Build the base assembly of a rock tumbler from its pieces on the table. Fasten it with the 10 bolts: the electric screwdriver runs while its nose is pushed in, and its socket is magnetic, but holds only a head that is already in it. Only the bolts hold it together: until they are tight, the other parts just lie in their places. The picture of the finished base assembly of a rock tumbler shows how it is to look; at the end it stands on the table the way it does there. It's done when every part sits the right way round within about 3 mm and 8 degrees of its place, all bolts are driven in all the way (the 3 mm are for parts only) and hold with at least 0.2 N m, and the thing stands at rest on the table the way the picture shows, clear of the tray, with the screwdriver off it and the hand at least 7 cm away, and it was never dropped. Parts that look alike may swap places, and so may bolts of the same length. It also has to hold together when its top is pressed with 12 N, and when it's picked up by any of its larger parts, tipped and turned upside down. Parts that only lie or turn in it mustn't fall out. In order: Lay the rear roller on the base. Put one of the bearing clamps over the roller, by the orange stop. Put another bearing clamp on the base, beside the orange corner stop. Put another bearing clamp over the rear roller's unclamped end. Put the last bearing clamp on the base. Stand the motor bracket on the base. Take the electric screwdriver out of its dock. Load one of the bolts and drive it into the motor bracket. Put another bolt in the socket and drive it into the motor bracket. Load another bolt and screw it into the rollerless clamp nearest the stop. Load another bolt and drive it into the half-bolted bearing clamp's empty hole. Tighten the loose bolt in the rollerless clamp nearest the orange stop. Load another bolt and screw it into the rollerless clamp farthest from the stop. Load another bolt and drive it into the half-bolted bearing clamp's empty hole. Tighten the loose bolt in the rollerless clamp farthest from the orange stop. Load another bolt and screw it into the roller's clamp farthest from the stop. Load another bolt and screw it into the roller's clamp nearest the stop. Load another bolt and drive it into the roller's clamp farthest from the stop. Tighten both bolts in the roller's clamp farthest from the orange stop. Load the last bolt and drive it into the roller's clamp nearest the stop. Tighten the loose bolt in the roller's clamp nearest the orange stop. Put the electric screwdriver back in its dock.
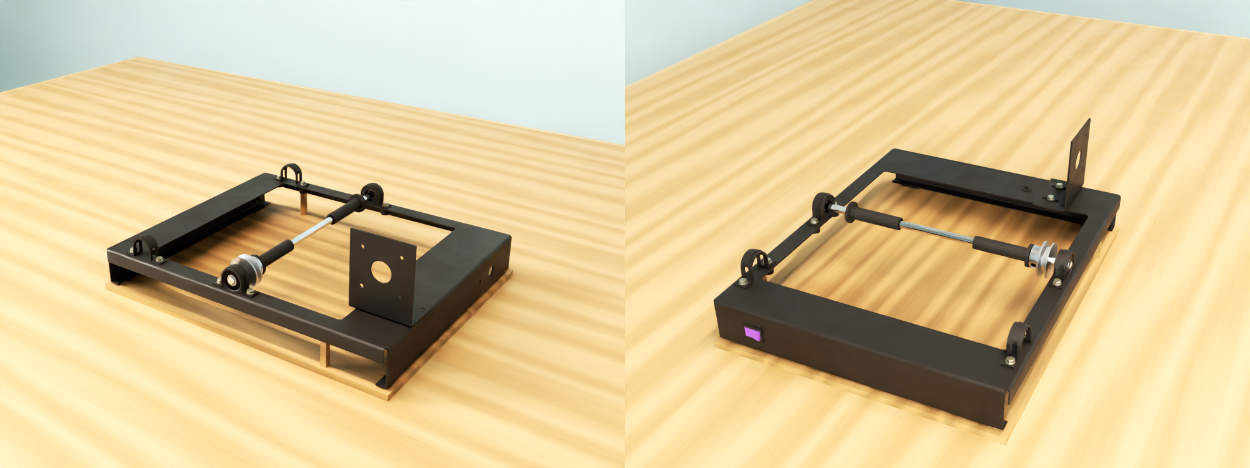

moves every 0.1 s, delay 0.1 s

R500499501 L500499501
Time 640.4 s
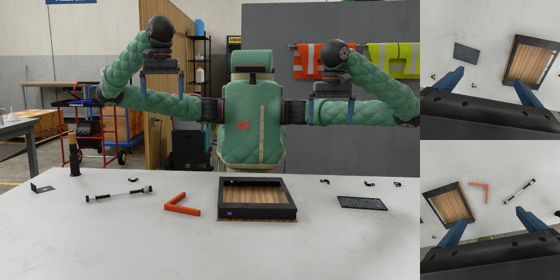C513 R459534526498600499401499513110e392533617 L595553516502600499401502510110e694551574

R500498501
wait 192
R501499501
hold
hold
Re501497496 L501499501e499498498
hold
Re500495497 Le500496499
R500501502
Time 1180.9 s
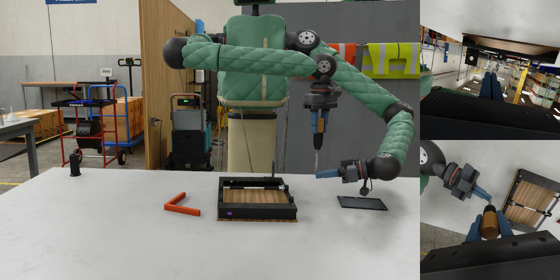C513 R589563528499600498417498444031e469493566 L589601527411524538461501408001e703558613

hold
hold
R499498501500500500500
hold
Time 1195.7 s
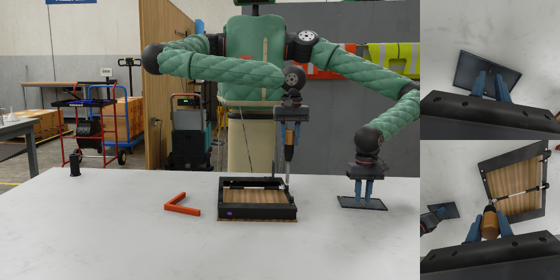C513 R564572524498600501401498512031e449499572 L629621518501600500400501503022e715536608

R500510500
R500511500
R500508501
hold
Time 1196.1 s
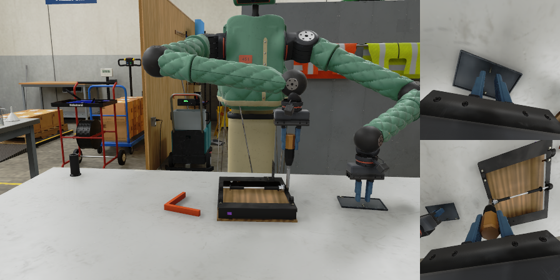C513 R565577523498600501401498512031e450502572 L629621518501600500400501503022e715536608

R499498502
hold
R499498501
hold
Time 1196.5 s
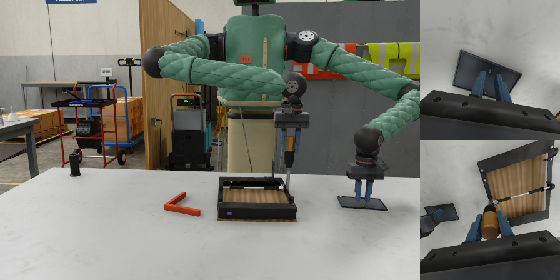C513 R565578524498600501401498512031e450502572 L629621518501600500400501503022e715536608

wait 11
R500499501
R500500501
R500501502
R499500503
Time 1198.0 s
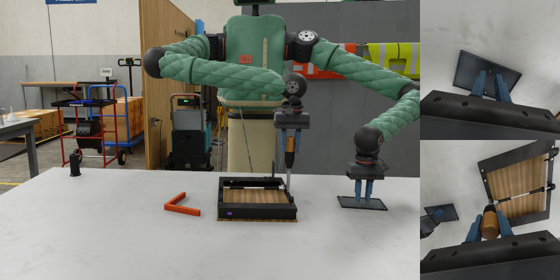C513 R565578523498600501401498513031e450502572 L629621518501600500400501503022e715536608

R499500503
R498500502
R497500502
R497500501
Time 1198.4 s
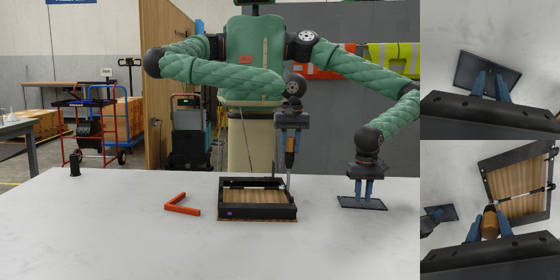C513 R565578524499600500401499512031e449502573 L629621518501600500400501503022e715536608

R498499500
hold
R501498501
hold
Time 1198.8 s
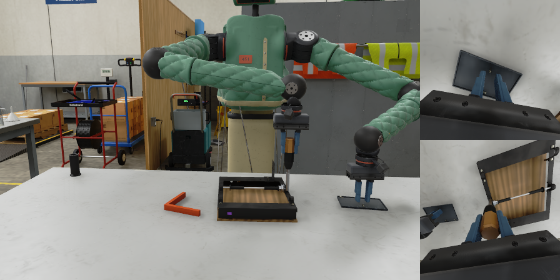C513 R565579524498600501401498512031e450503572 L629621518501600500400501503022e715536608

R500499502
R500499502
R499500502
R498500502
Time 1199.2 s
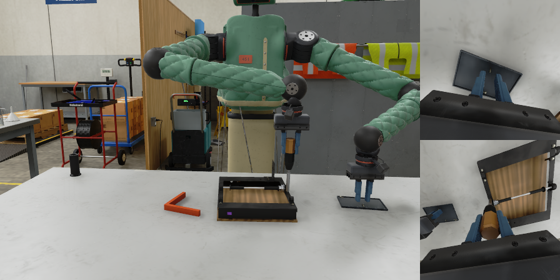C513 R565580524498600501401498512031e450503572 L629621518501600500400501503022e715536608

R497500502
R497500501
R498500500
R498500499
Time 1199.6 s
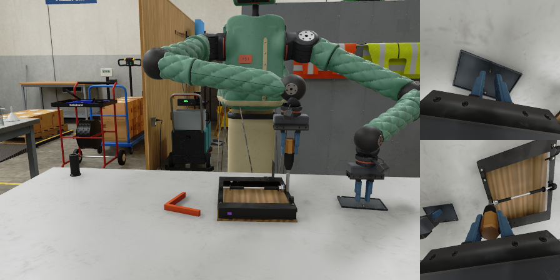C513 R564580524499600501401499512031e449503573 L629621518501600500400501503022e715536608

R499500499
R500499500
hold
R500500502
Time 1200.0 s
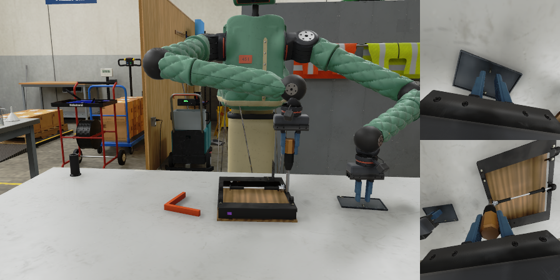C513 R565580523498600502401498513031e450503572 L629621518501600500400501503022e715536608

R500499503
R499499503
R498499503
hold
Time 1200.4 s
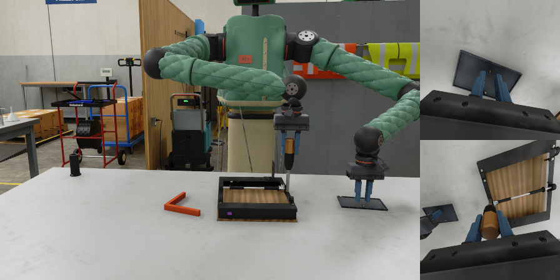C513 R565580524498600501401498512031e449503573 L629621518501600500400501503022e715536608

R497499501
hold
R498499500
R499499500
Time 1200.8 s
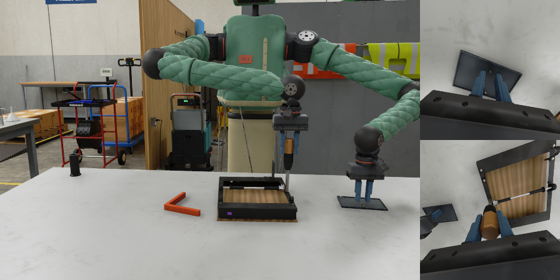C513 R564580524499600501401499513031e449503573 L629621518501600500400501503022e715536608

R500499501
hold
hold
hold
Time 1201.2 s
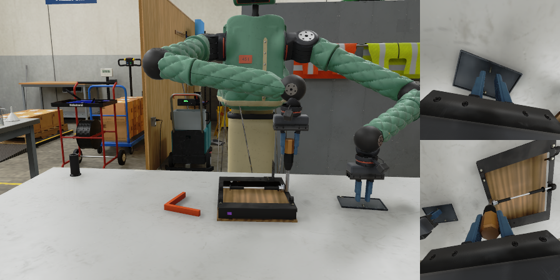C513 R564580524498600501401498512031e449503573 L629621518501600500400501503022e715536608

hold
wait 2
R499500501
R499502501
R499503501
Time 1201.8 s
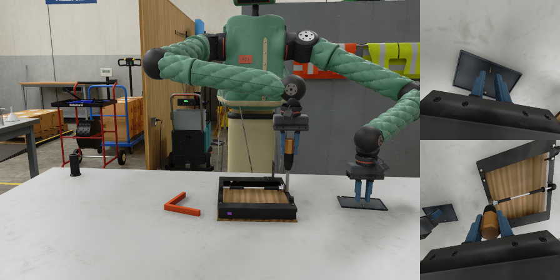C513 R564580524498600501401498512031e449503573 L629621518501600500400501503022e715536608

hold
hold
hold
hold
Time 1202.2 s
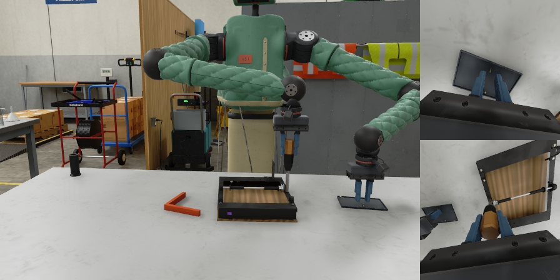C513 R564580524499600502401498512031e449504573 L629621518501600500400501503022e715536608

R499502501
hold
hold
hold
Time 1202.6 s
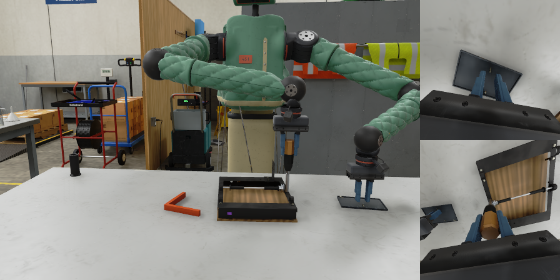C513 R564580524499600502401498512031e450504573 L629621518501600500400501503022e715536608

hold
hold
hold
hold
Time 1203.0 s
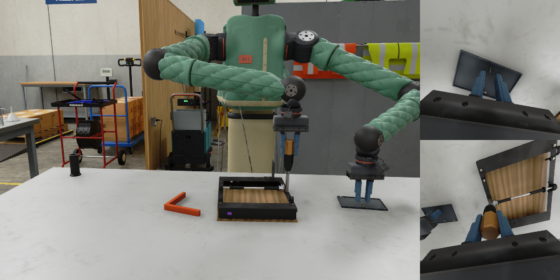C513 R564581524498600502401498512031e450504573 L629621518501600500400501503022e715536608

hold
R499501501e505518502
hold
R498499501
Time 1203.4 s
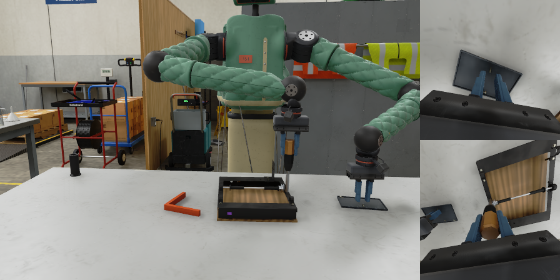C513 R564581524498600501401498512031e449507573 L629621518501600500400501503022e714536608

R498494501
R499491502
R500487501
R500480501
